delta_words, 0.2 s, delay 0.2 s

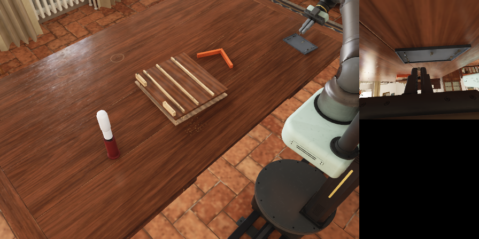R 622 911 1333, -64 59 -49, 61 1 -79, 6. Base. Camera 963, 0 77 63, 100 0 0

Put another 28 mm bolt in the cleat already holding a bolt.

R up 3 tipaway 0 close 6 B500500500
